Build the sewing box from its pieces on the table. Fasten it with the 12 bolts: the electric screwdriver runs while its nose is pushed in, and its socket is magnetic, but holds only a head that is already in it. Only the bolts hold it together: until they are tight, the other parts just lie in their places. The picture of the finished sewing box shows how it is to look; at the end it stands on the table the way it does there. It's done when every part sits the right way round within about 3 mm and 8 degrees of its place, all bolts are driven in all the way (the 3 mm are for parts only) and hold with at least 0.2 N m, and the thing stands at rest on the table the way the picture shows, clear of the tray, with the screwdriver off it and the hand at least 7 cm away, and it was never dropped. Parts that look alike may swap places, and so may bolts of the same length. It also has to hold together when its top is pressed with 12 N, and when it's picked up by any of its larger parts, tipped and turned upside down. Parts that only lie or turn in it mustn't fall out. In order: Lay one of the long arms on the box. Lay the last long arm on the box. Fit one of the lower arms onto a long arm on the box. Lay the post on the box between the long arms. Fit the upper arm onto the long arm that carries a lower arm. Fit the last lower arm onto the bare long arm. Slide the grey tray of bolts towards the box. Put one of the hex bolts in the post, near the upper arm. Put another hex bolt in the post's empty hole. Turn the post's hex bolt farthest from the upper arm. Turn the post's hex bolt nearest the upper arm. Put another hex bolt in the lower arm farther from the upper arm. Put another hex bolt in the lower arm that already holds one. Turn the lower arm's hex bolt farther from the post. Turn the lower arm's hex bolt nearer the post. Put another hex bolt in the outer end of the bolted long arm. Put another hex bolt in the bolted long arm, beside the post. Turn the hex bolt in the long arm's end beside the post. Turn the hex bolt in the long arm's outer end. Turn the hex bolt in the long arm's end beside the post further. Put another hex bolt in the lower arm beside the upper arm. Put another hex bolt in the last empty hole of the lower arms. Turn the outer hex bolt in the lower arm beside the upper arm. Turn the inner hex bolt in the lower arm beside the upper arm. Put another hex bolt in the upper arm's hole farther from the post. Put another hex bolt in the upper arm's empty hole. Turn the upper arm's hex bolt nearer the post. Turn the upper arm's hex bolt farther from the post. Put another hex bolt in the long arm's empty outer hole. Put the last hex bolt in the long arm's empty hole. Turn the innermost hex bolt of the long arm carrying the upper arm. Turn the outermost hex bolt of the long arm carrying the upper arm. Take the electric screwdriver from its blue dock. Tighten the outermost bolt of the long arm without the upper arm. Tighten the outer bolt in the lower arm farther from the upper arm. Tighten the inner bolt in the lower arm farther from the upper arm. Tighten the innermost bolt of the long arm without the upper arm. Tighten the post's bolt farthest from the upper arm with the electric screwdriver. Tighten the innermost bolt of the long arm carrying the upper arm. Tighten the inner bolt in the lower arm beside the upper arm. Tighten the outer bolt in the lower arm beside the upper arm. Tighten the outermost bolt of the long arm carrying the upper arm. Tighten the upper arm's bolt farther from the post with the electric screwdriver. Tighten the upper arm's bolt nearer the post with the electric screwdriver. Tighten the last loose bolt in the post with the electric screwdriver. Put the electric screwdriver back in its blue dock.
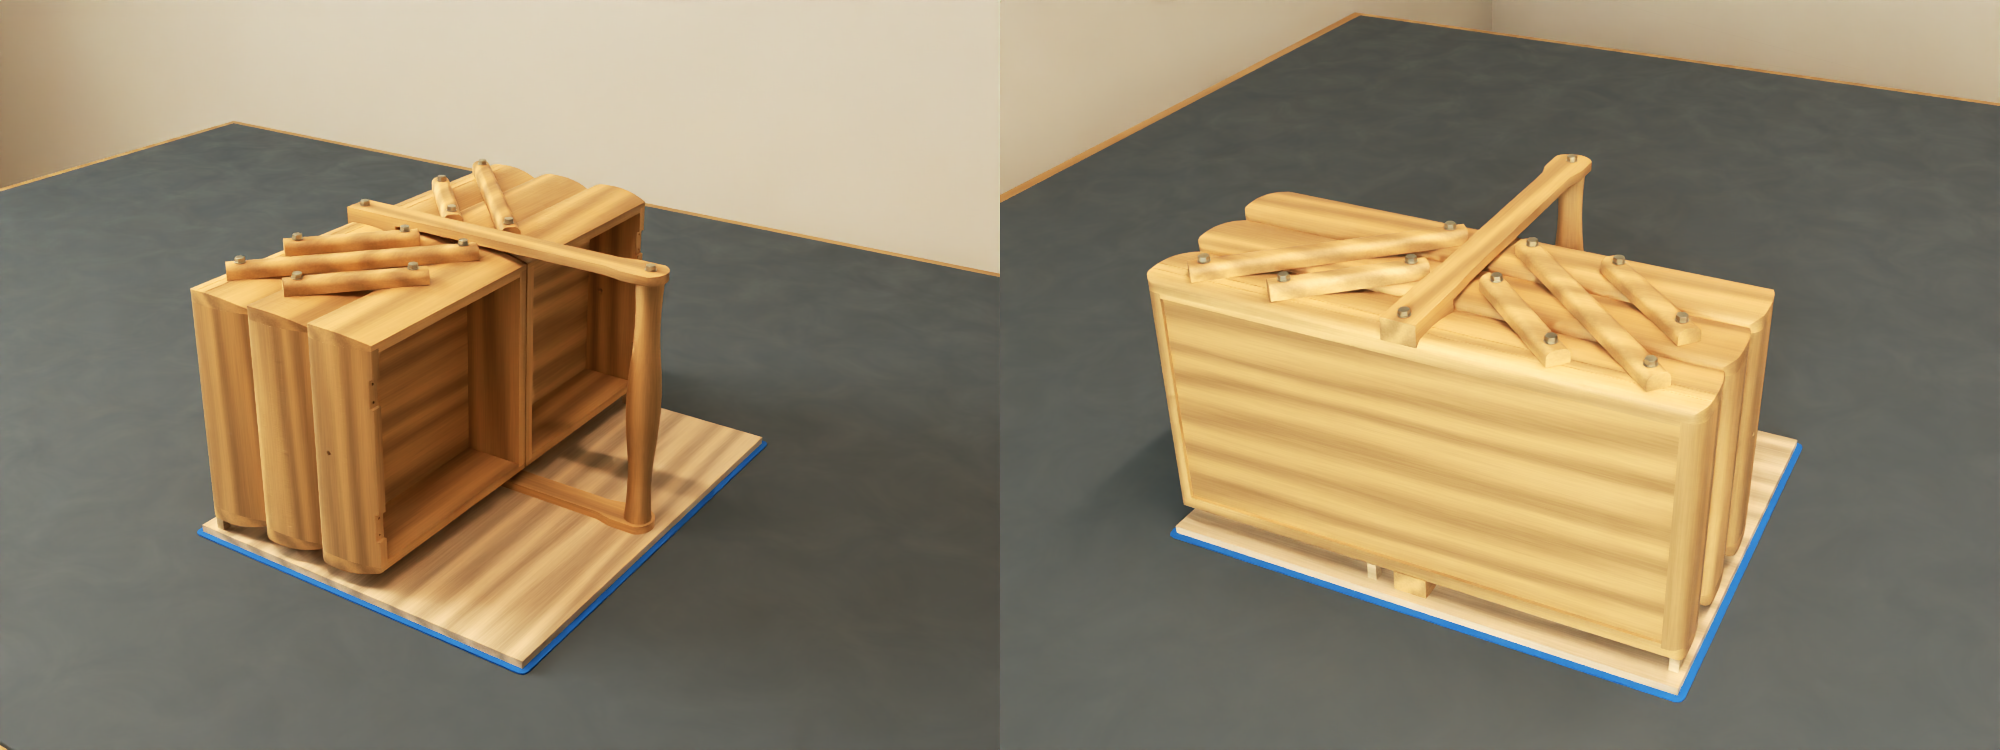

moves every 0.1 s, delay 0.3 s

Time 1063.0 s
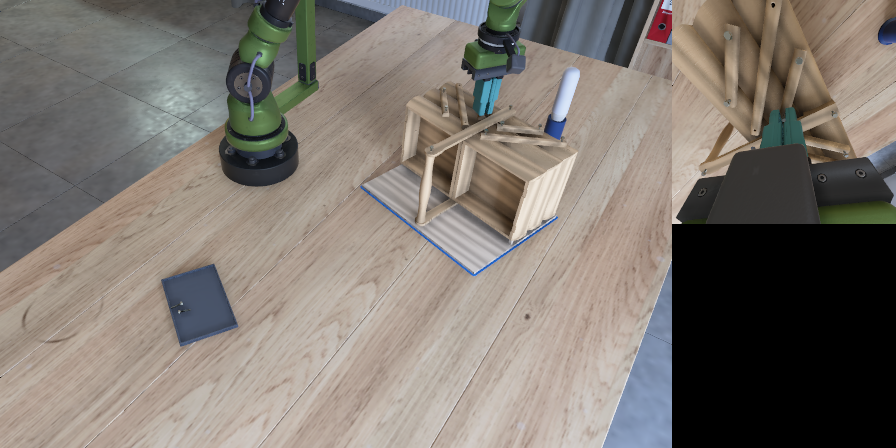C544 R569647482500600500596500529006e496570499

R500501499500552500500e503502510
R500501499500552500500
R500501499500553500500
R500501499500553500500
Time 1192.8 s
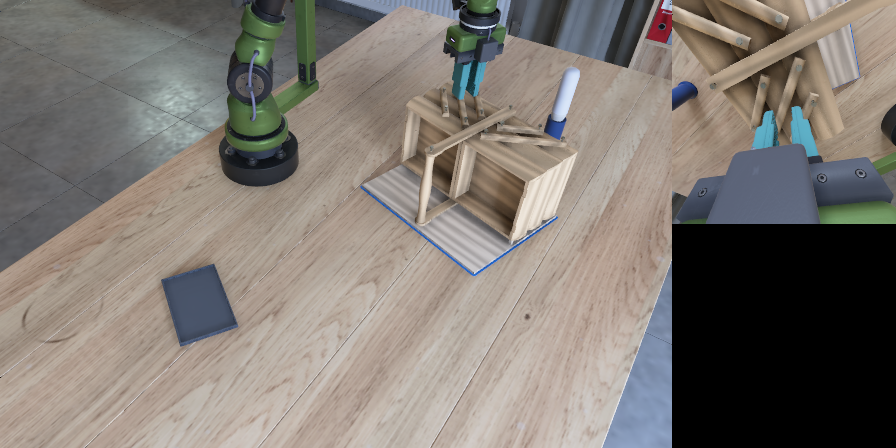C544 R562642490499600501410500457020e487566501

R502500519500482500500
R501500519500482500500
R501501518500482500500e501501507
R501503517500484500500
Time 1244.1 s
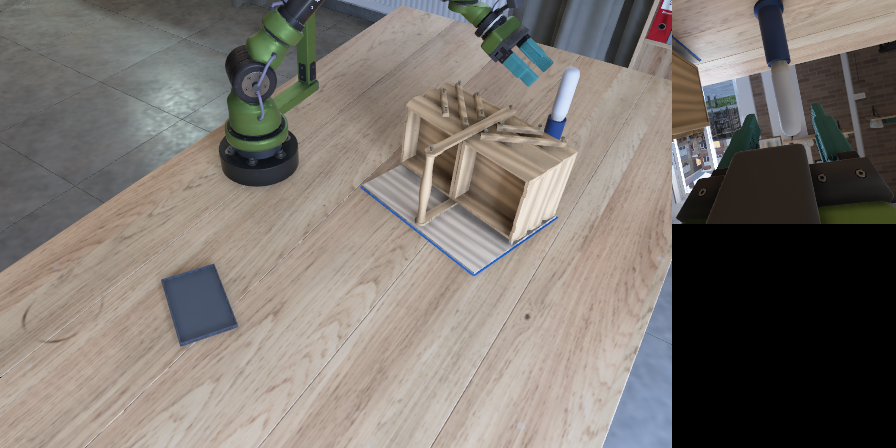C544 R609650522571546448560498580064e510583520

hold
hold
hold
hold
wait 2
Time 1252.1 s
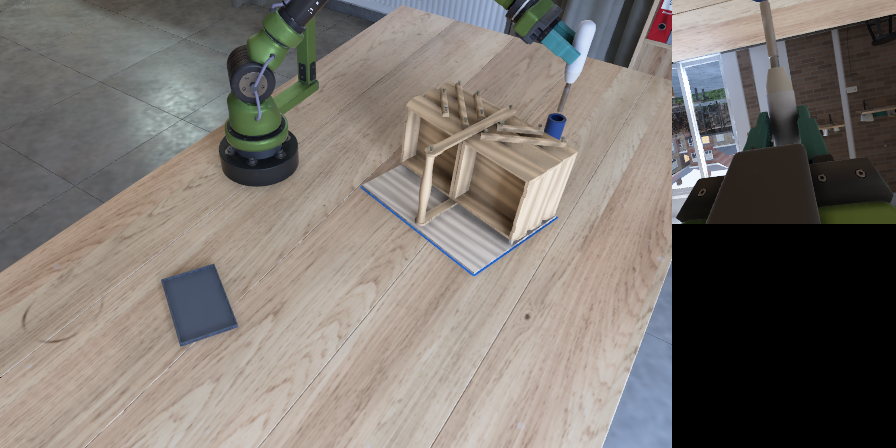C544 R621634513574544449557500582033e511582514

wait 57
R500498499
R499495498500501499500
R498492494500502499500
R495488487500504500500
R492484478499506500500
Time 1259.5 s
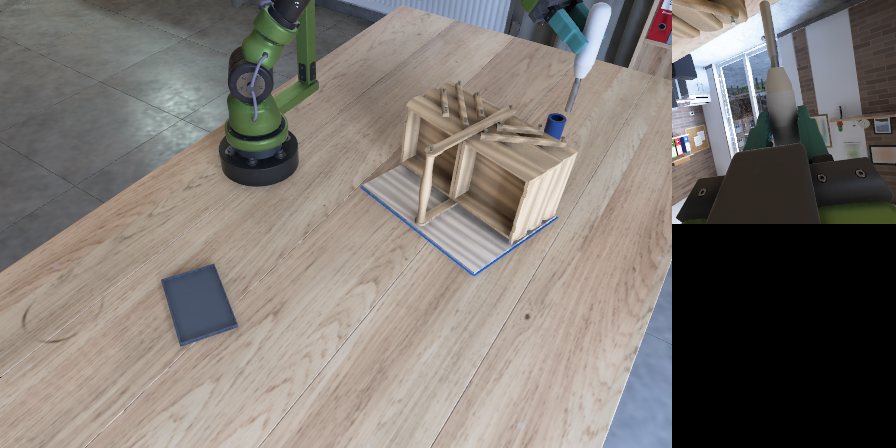C544 R606609473547544424585500553033e503574506

R496506487
R499507495500501500500
hold
R500501500
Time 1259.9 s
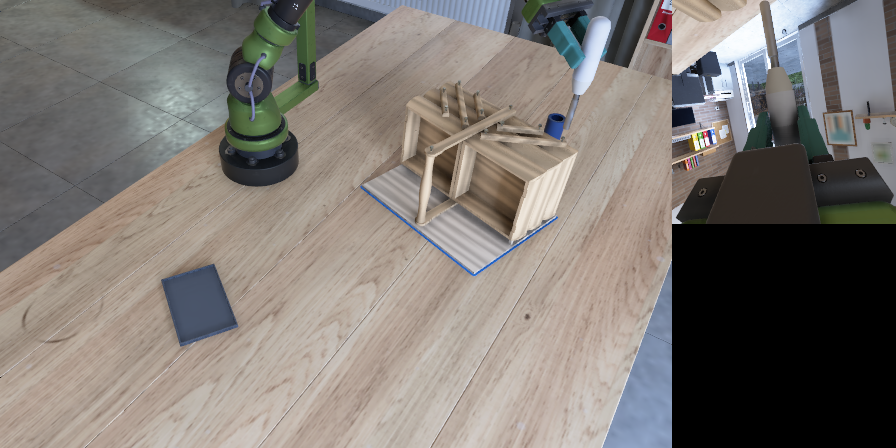C544 R602610460538543418591500541033e503574503

R500500501
hold
hold
hold
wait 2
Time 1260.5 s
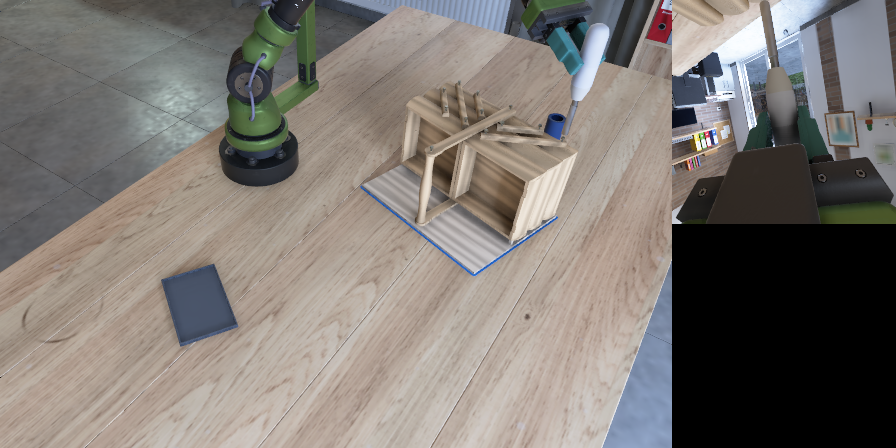C544 R602612460537543418591500541033e503575502

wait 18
R500500500
R499502500
R499503500
R500503500
R501503500
hold
R499501501
R498501502
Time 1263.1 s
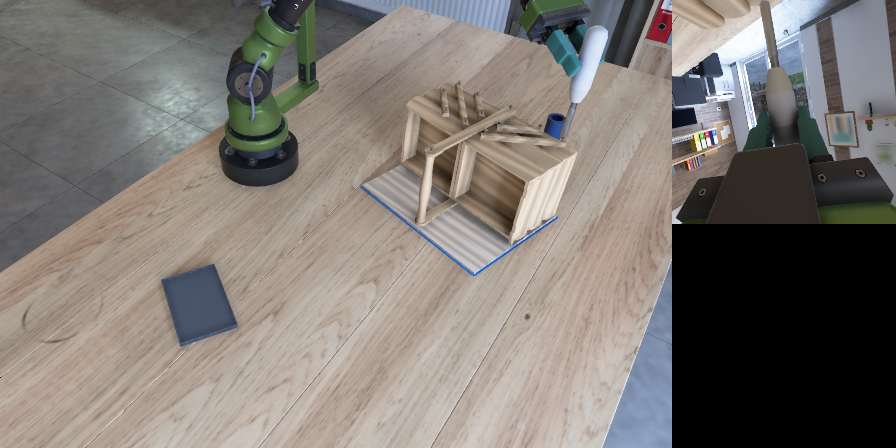C544 R601613460537543418591500541033e503575502

hold
R498501499
R499501498
R500501497
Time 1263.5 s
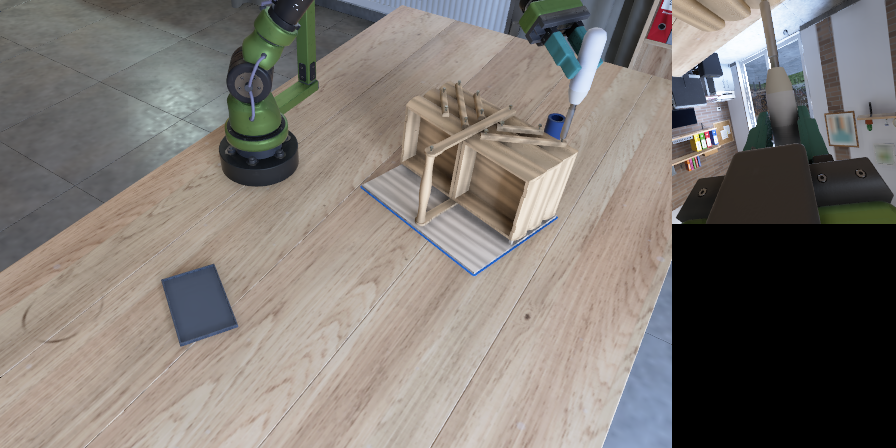C544 R601614460537543418591499541033e503575503

R501501498
R502501498
R503501499
R503501501
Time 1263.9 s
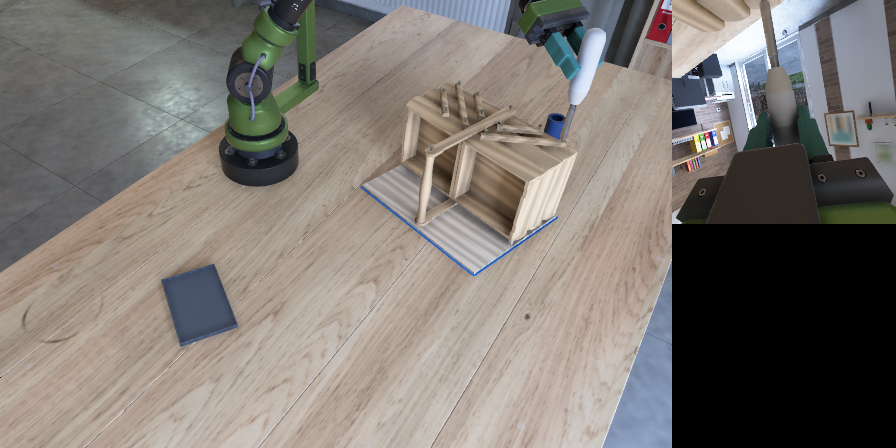C544 R601614460538543418591499541033e503574502

R502500502
R501500502
R499500502
R498501501
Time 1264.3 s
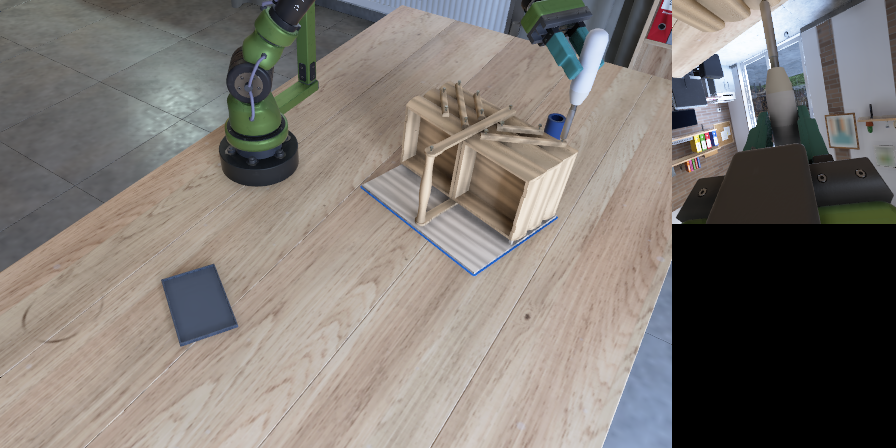C544 R602614460537544418591500541033e504575502

R499501500
R500501498
R501502498
R500503498
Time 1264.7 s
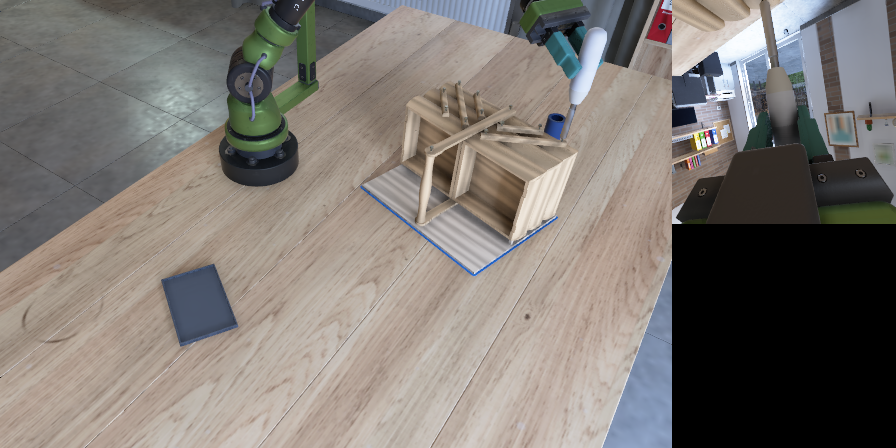C544 R602614460537543418591500541033e504575503

R500504499
R500504499
hold
R500504499
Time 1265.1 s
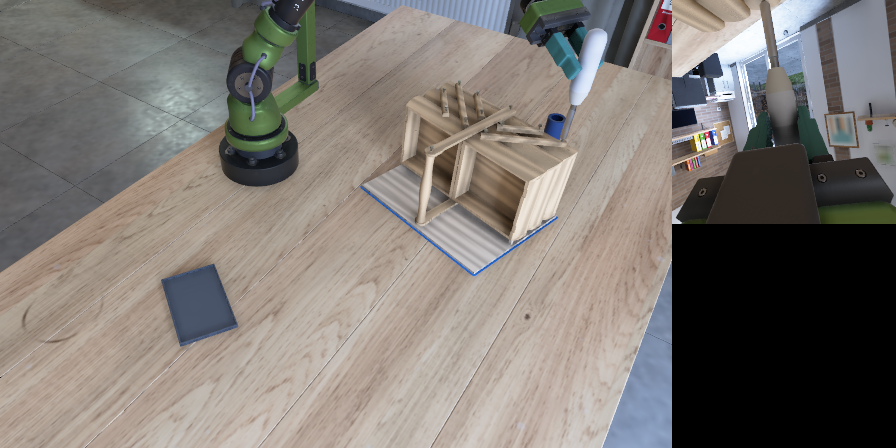C544 R602614460537543418591500541033e504575502

hold
R500503499
hold
R500503499
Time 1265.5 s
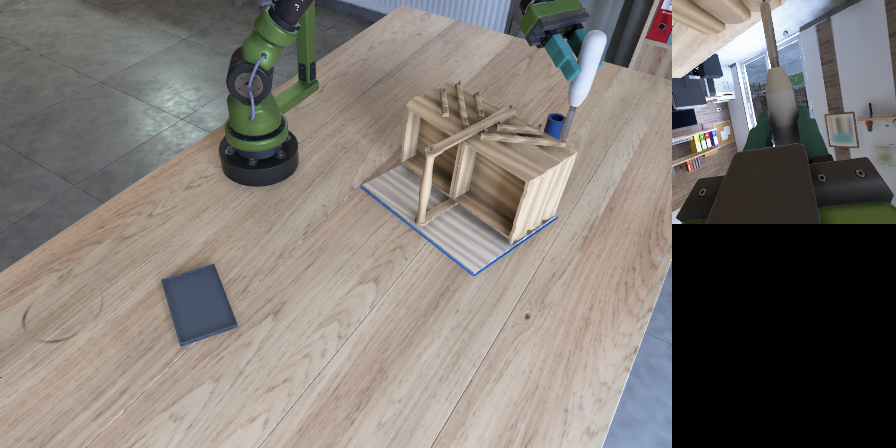C544 R601615460537543418591499541033e504575502

hold
hold
hold
hold
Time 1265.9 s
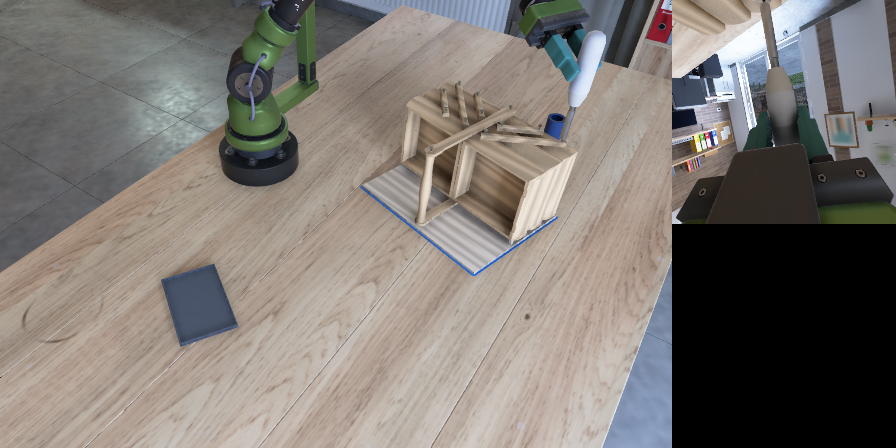C544 R601615460537543418591499541033e504575502

hold
hold
hold
hold
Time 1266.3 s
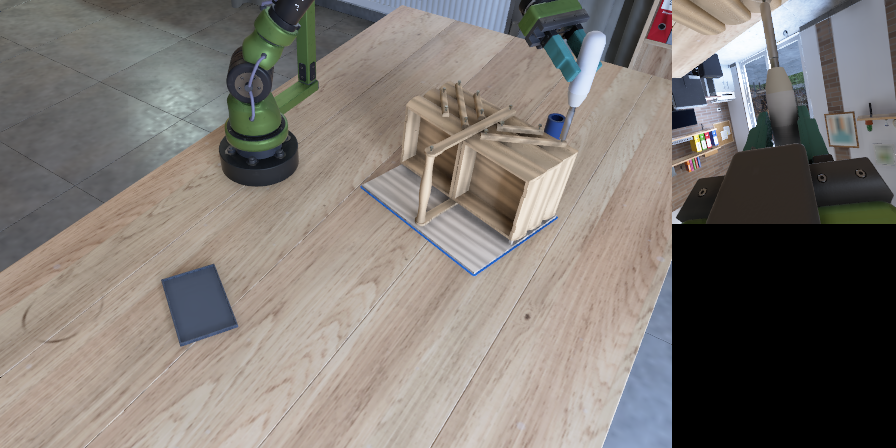C544 R601615460537543418591499541033e504575502

hold
hold
hold
hold
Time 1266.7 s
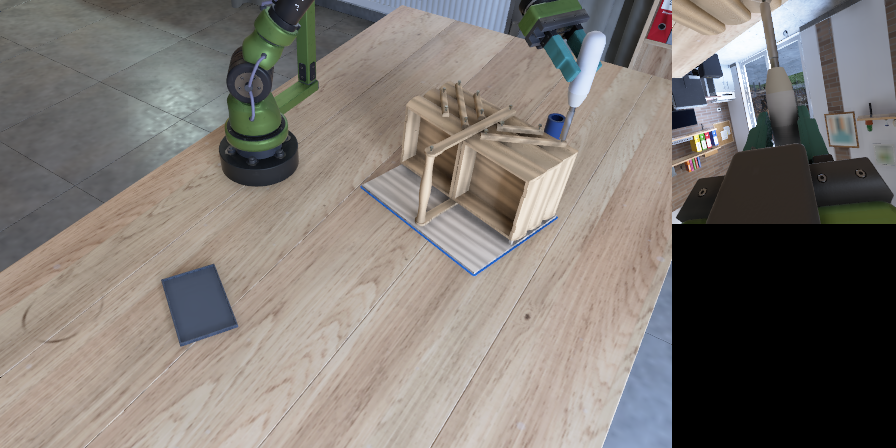C544 R601615460537543418591499541033e504575502

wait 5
R500503500
R501504500
hold
R501504499
R500504499
hold
hold
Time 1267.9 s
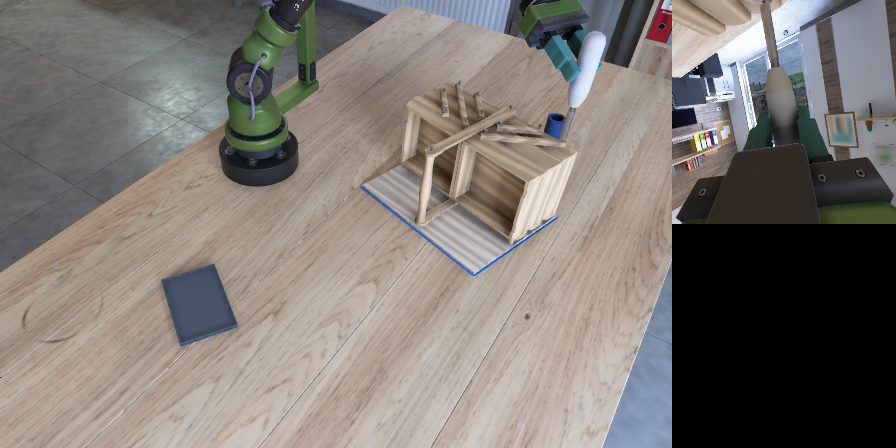C544 R602615460537543418591500541033e504575503

R500504499
hold
hold
hold
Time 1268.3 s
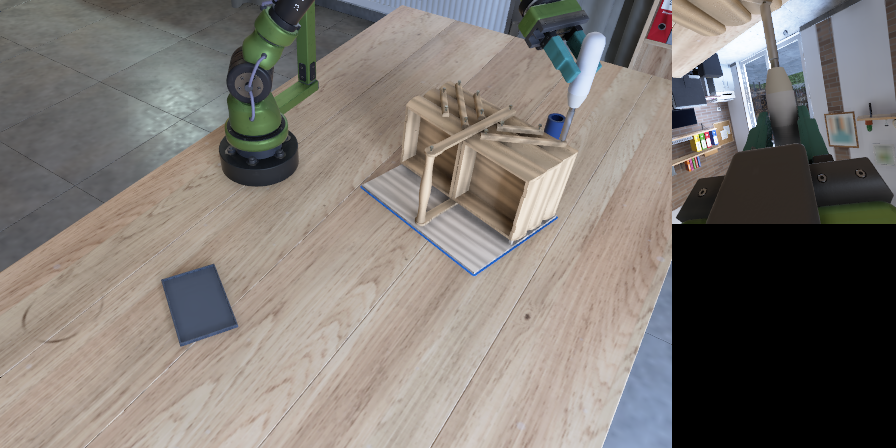C544 R601615460537543418591500541033e504575503

hold
hold
hold
hold
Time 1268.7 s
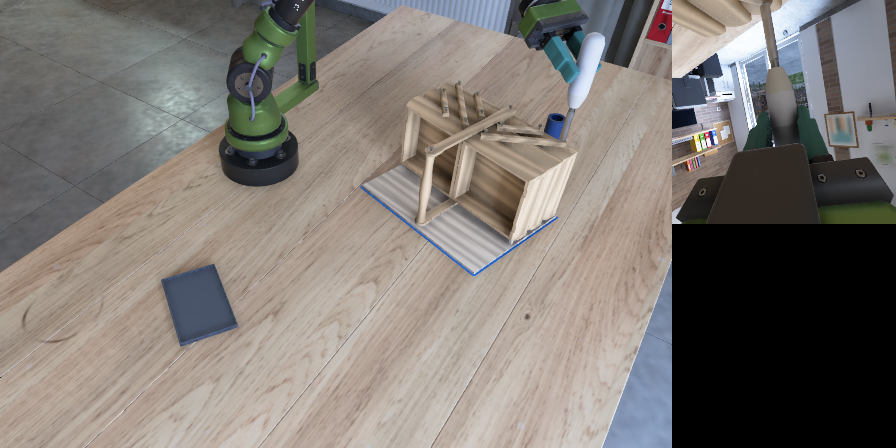C544 R601616460537543418591499541033e504575503

R500504498
hold
R500504499
hold
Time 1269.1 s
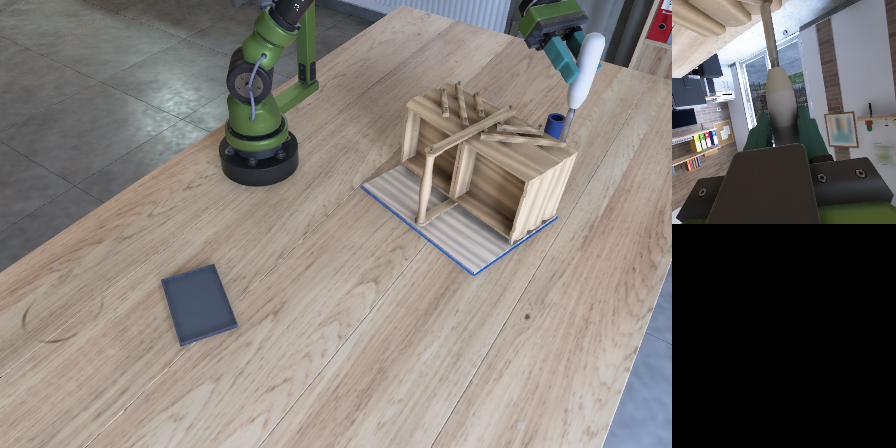C544 R601616460537543418591499541033e504575503

hold
hold
hold
hold
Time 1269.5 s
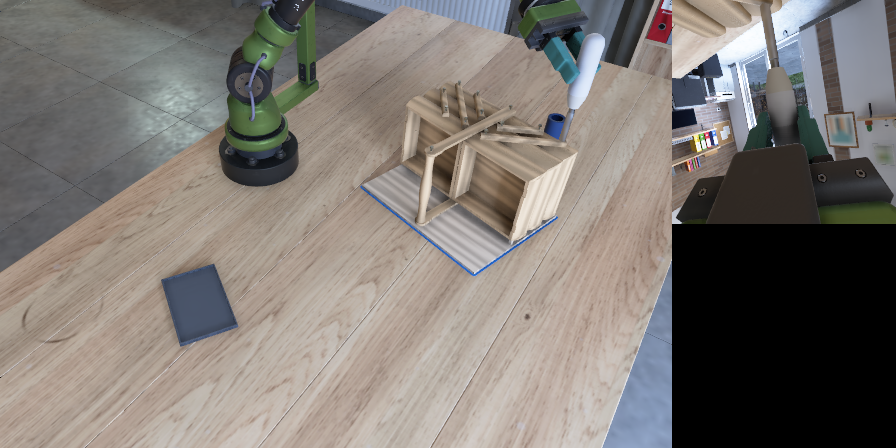C544 R601616460538543418591499541033e504575503

hold
hold
R500504499
hold
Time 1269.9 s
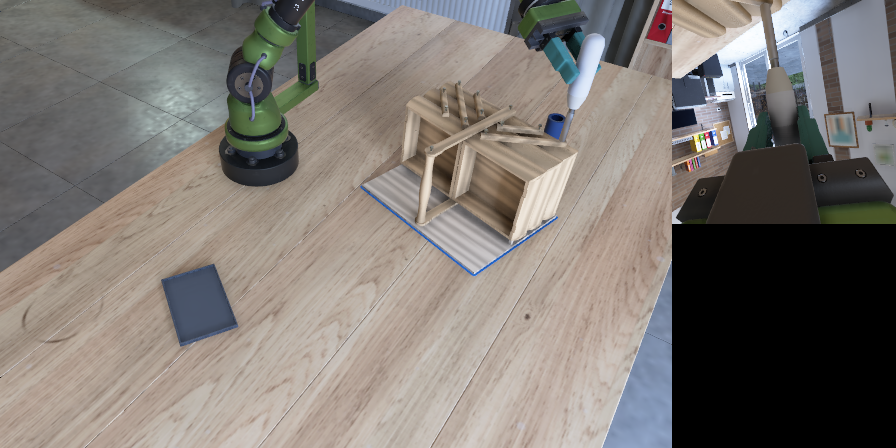C544 R601616460538543418591499541033e504575503

hold
hold
hold
R500504499
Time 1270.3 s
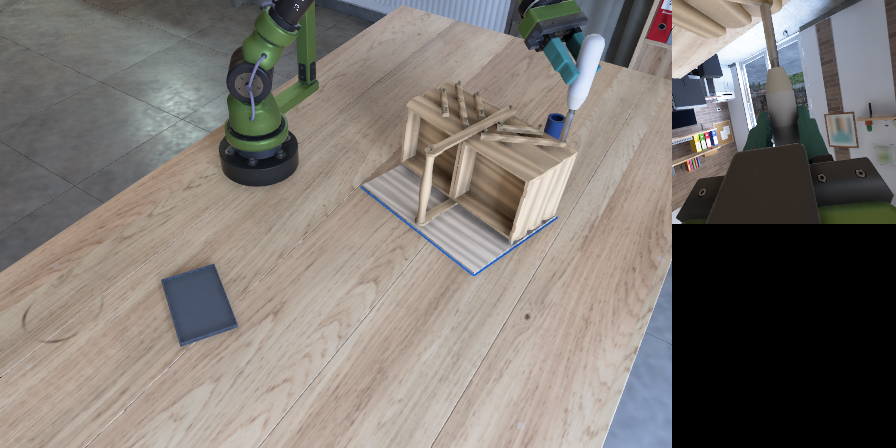C544 R601616460538543418591499541033e504575503

hold
hold
hold
hold
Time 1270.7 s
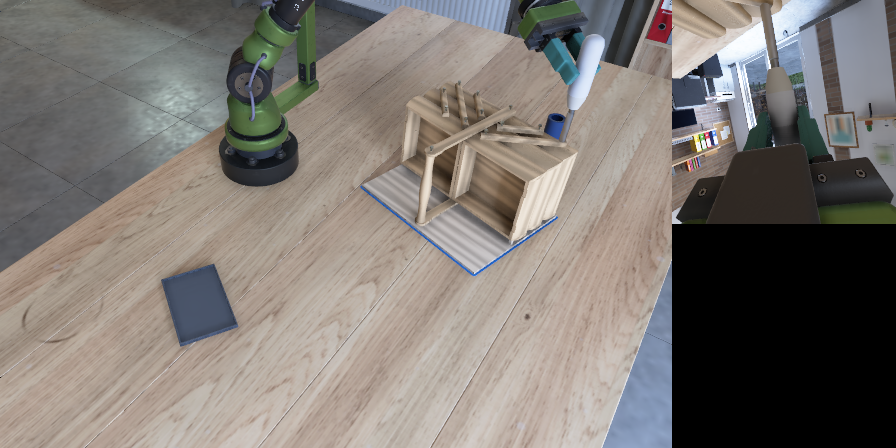C544 R601616460538543418591500542033e504575503

hold
hold
hold
hold
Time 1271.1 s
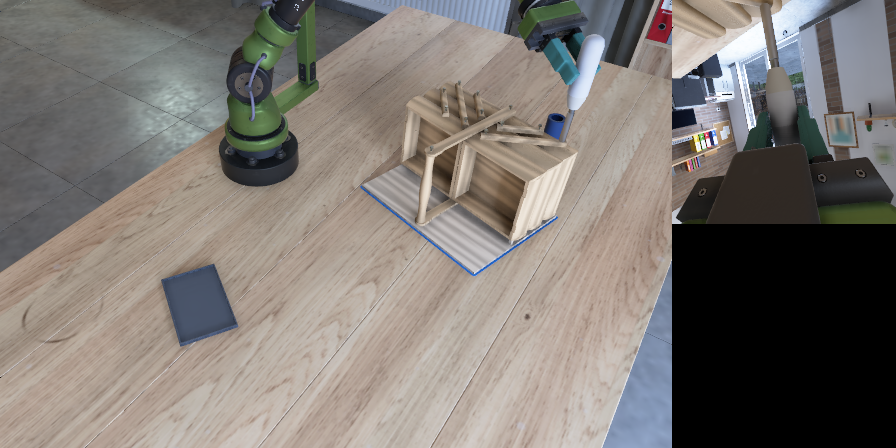C544 R601616460538543418591499541033e504575503

hold
hold
hold
hold
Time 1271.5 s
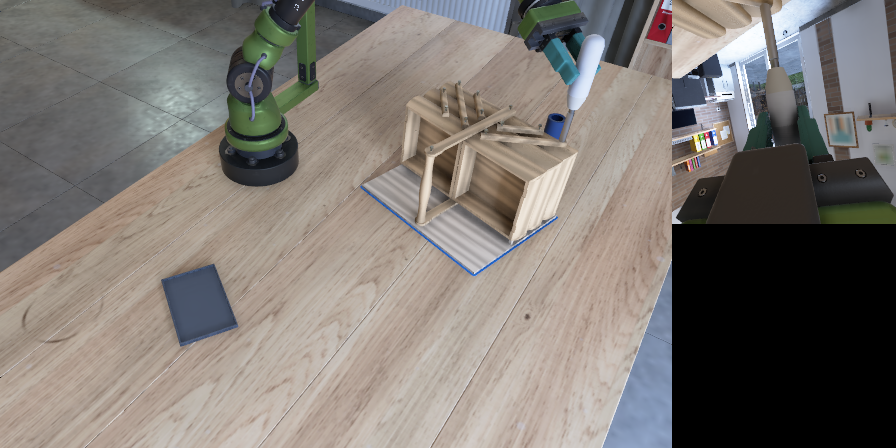C544 R601616460538543418591499541033e504575503

hold
hold
hold
hold
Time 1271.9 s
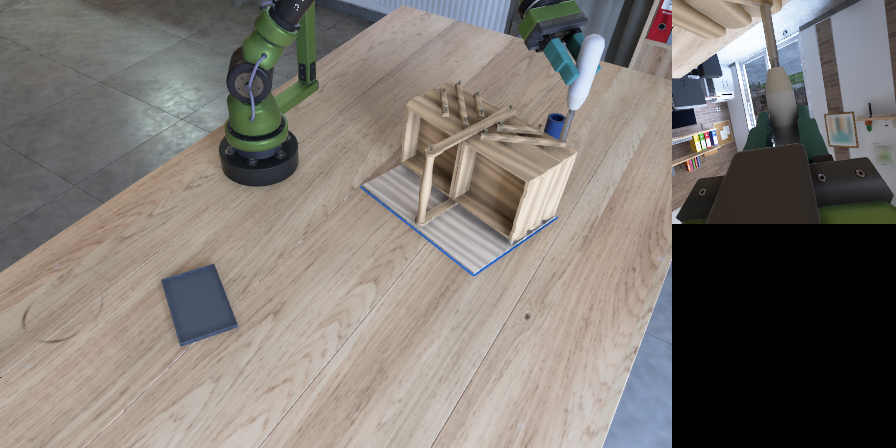C544 R601616460538543418591499541033e504575503

hold
hold
hold
hold
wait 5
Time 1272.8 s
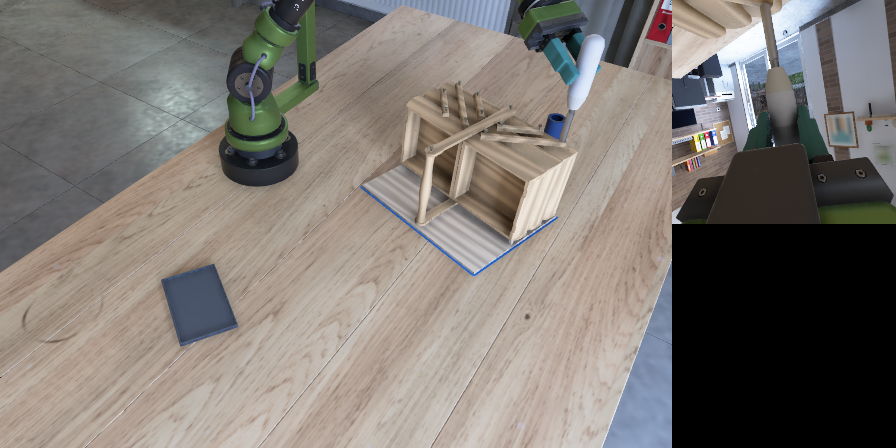C544 R601616460538543418591499541033e504575503

hold
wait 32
R500502499
R500498499
R499491499
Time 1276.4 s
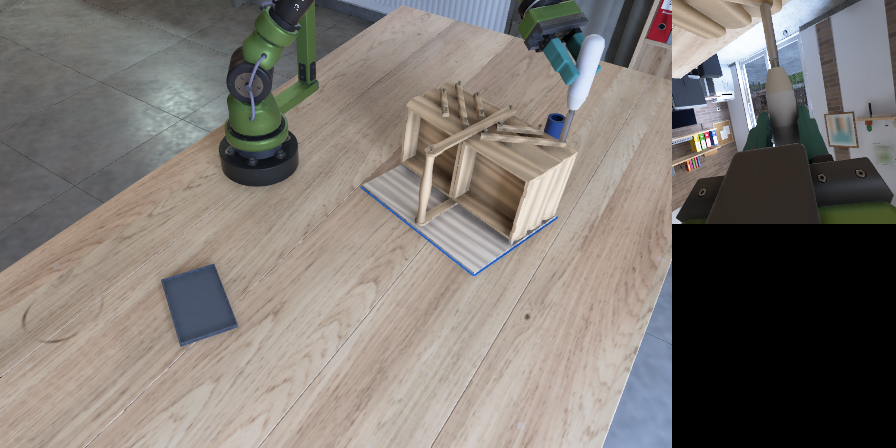C544 R601616460538543418591499541033e504575503

R499482500
R496475504499496500500
R490483513500489500500
R485493519500485500500
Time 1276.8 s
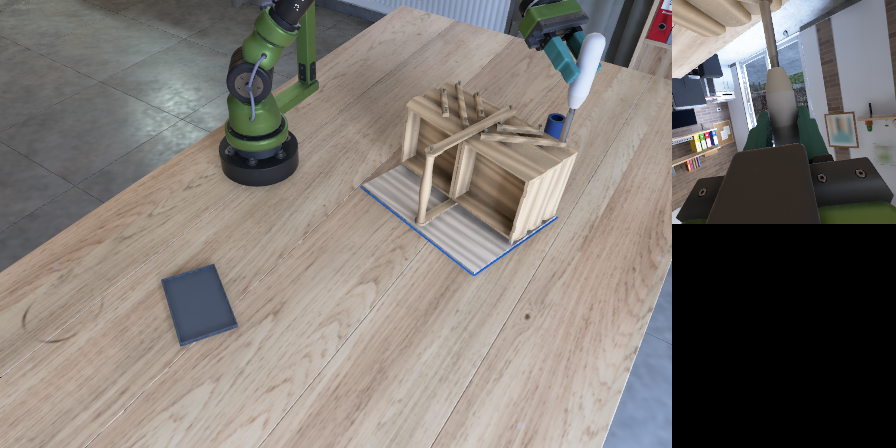C544 R601616460537543418591499541033e504575503

R484500521500484500500
R487503518500487500500
R492506511500493500500
R497507504
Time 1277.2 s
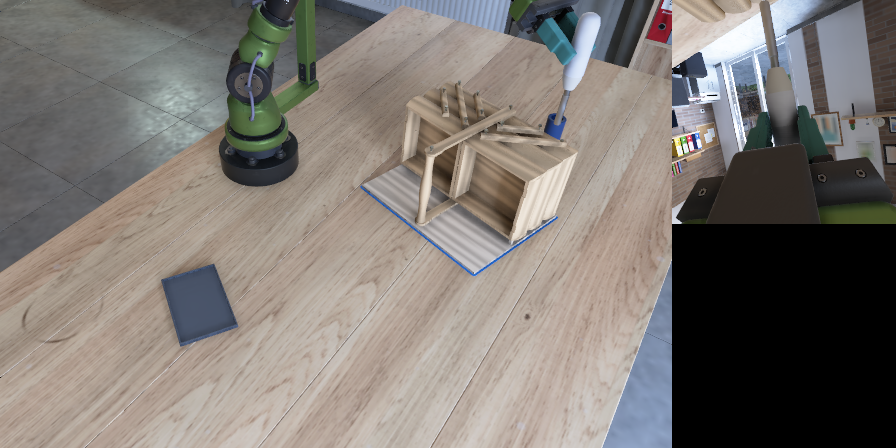C544 R598609465548543424585500553033e494569502

hold
hold
hold
hold
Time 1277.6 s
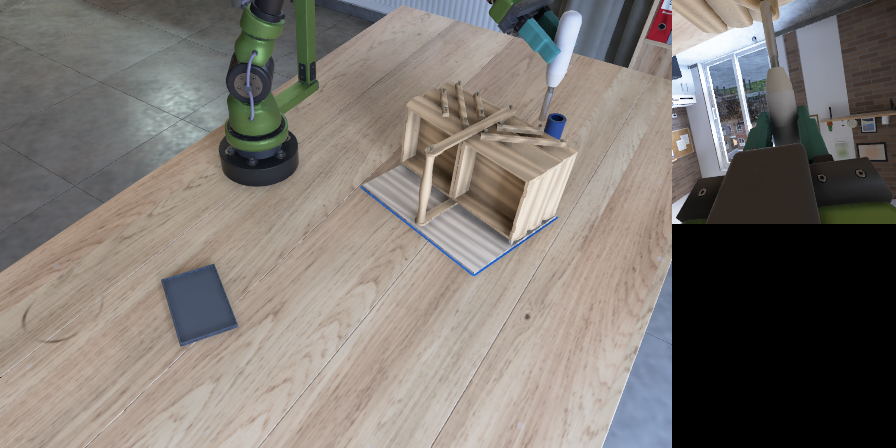C544 R594611470557543430578500563033e487566502

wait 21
R500500500
R500502500
R500503500
R499503500
R499503500
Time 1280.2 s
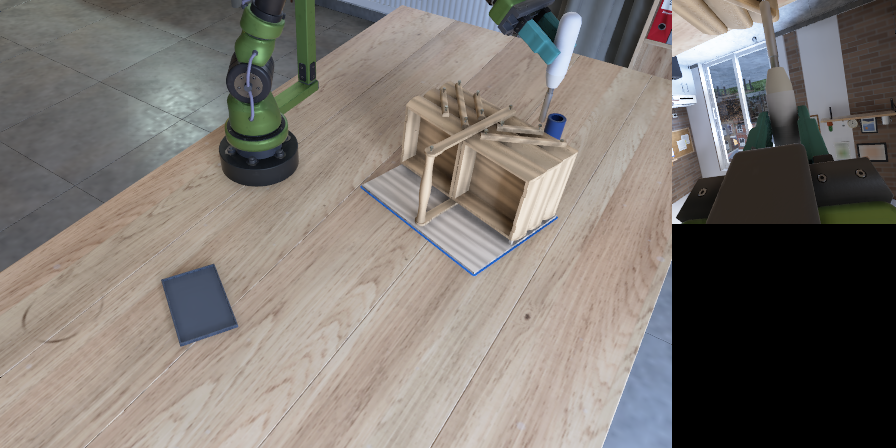C544 R594612470557543430578500563033e487566502

R500503501
R500502501
R498501501
R498501501
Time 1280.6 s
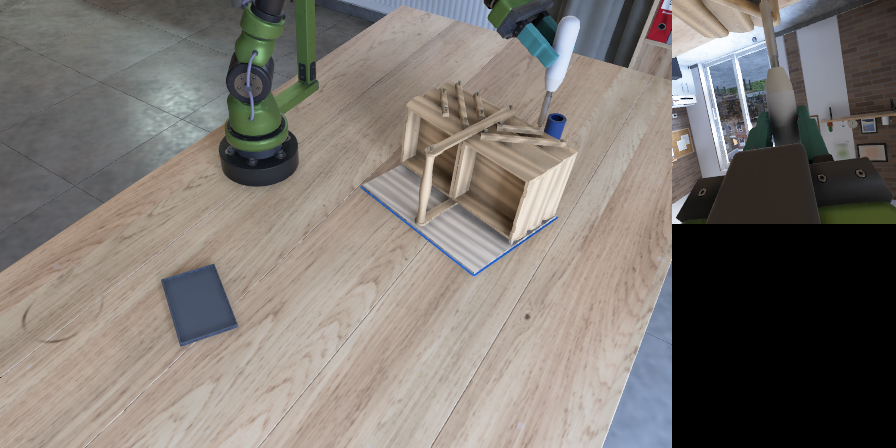C544 R594613470557543430578500563033e487566502

R498501500
R499501499
R500501498
R501501498500500501500
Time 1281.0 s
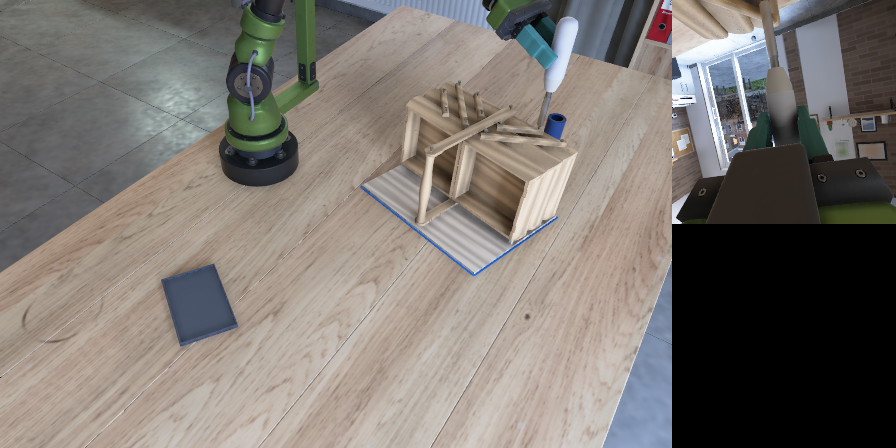C544 R594614470557542430578499563033e487566502

R502501498
R503501499
R502501501
R502500502
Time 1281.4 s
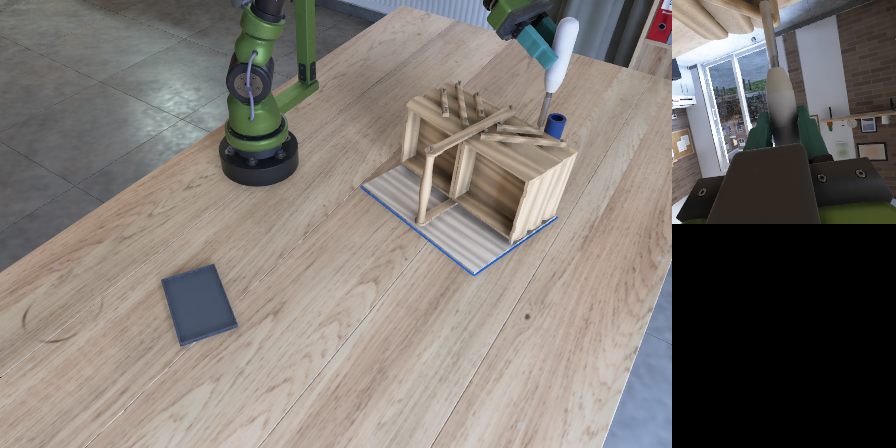C544 R594614469557543430578499563033e487566502

R501501503
R499500502
R498500502
R498500500
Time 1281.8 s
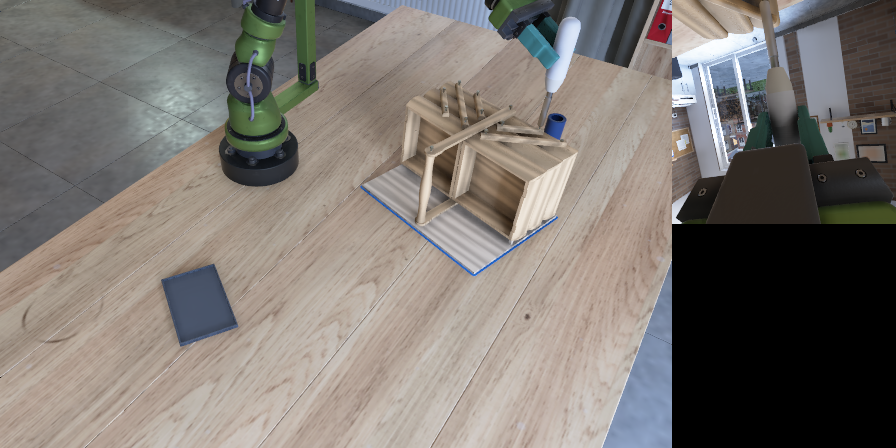C544 R594614470556543430578500563033e488566502

R500501499
R501502498
R501503499
R500502500
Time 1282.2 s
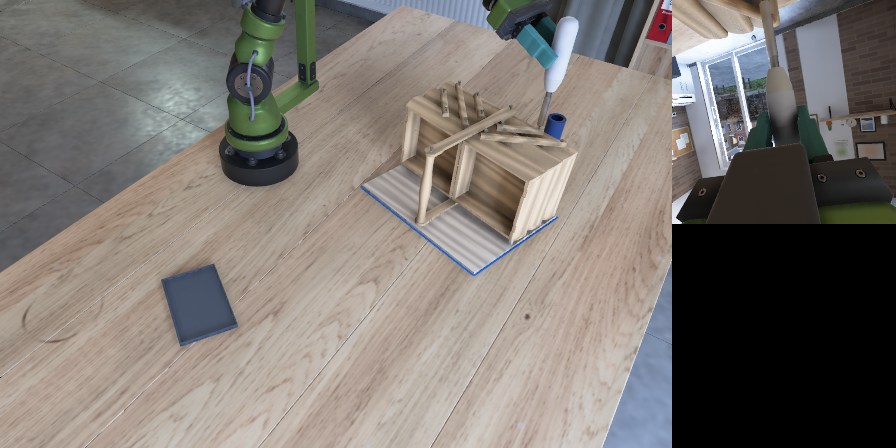C544 R594614470557542430578500563033e487566502

R500503500
R500504500
hold
hold
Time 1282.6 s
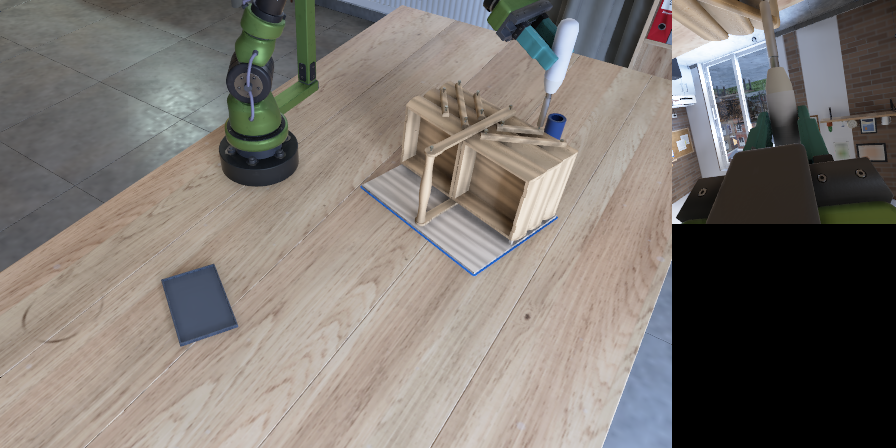C544 R594614470557543430578500563033e487566502

R500503499
hold
hold
hold
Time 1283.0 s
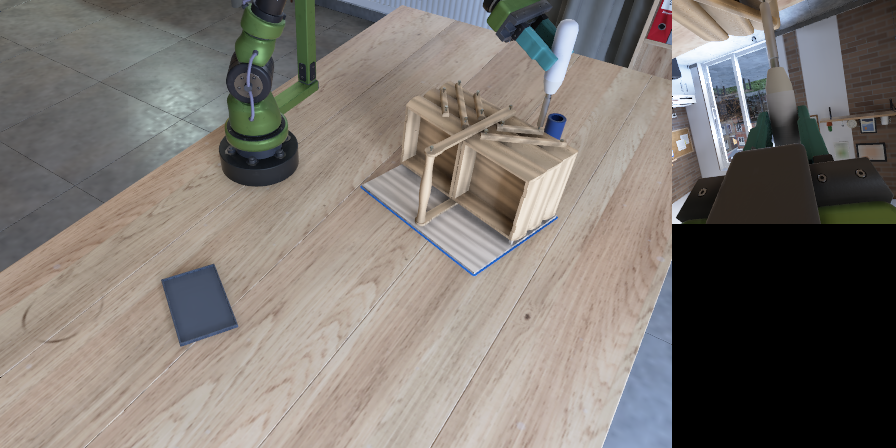C544 R594615470557543430578500563033e487566502

hold
hold
hold
hold
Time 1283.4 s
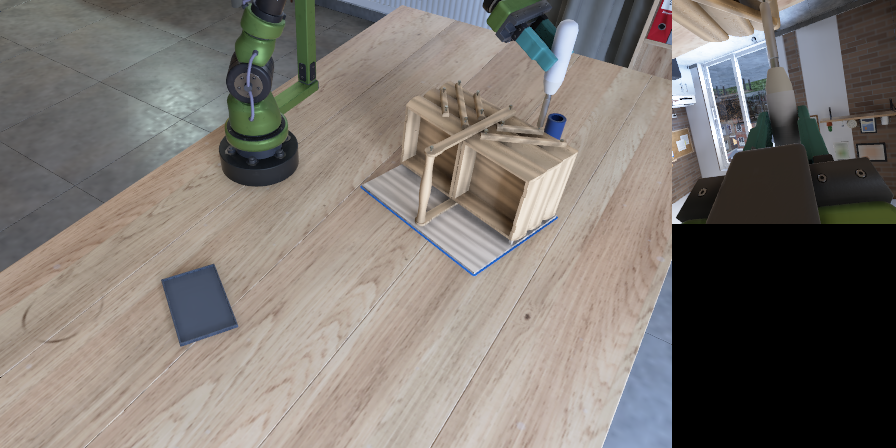C544 R594615470557543430578500563033e487566502

hold
hold
hold
hold
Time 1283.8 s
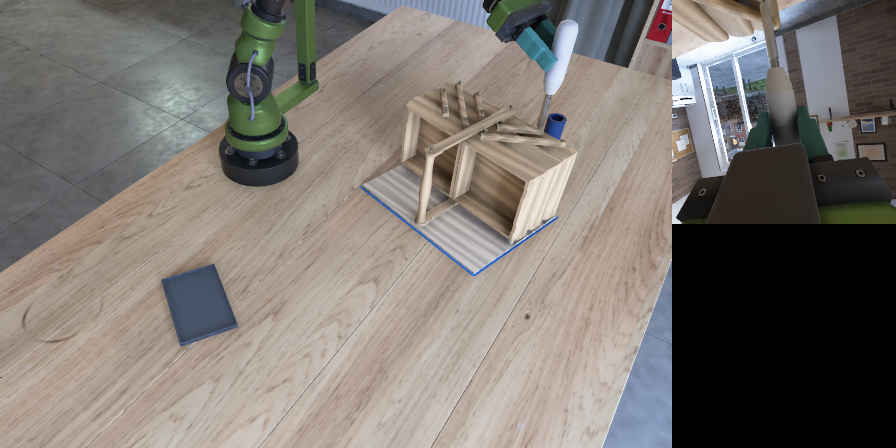C544 R594615470557543430578500563033e487566502

hold
hold
hold
hold
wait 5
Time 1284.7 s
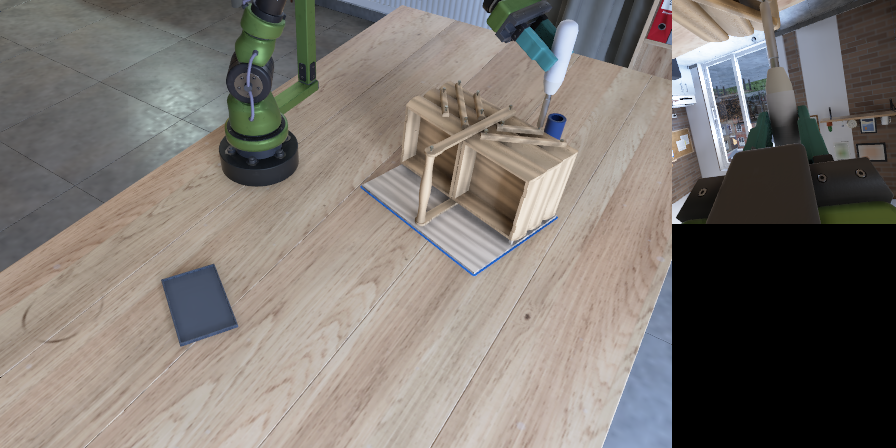C544 R594615470557543430578500563033e487566502

hold
R500504500
hold
R501504499
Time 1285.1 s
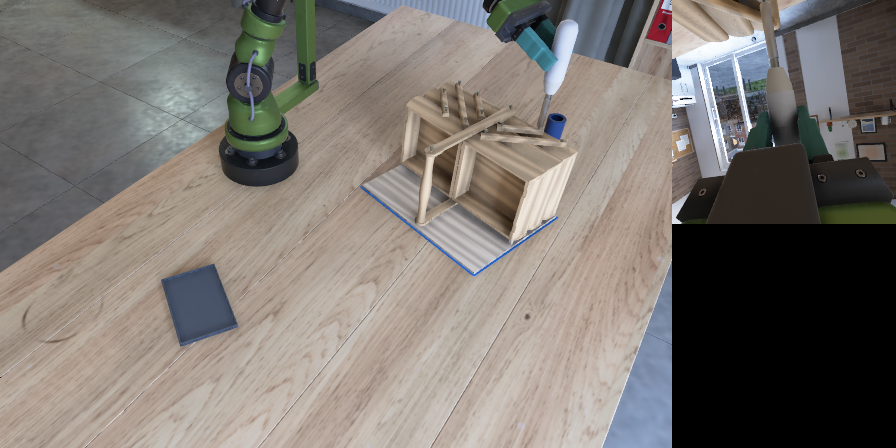C544 R594615470557543430578500563033e487566502

R501504499
R500504499
hold
hold
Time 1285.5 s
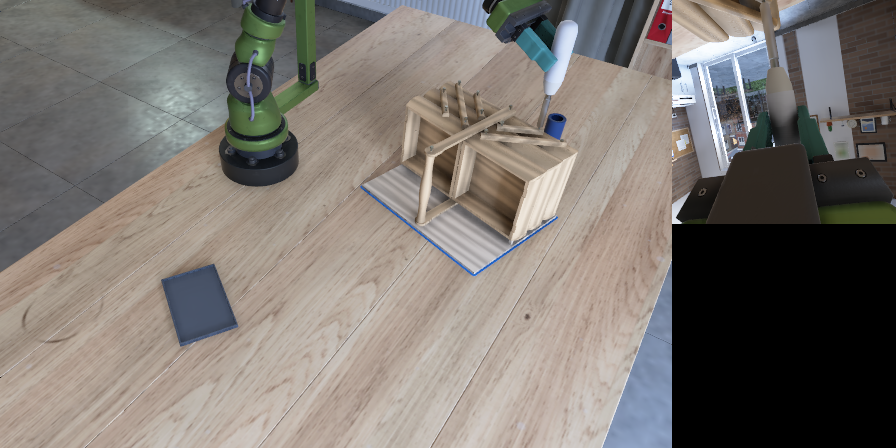C544 R594615470557543430578500563033e488566502

hold
hold
R500504500
hold
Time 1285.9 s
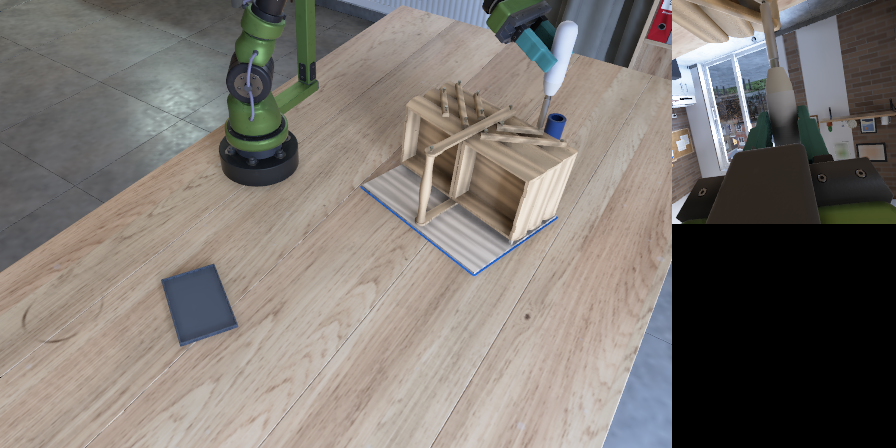C544 R594615470557543430578500563033e487566502

R501504499
R501504499
hold
R500504500
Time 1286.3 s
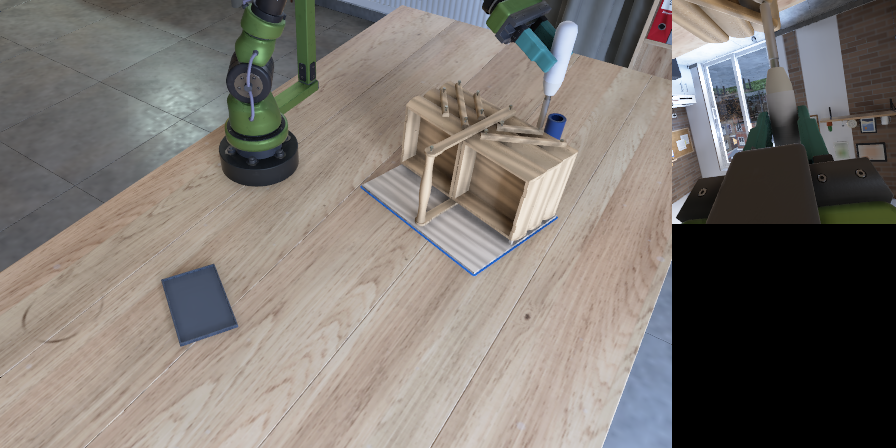C544 R594615470557543430578500563033e488566502

hold
hold
hold
R501504499
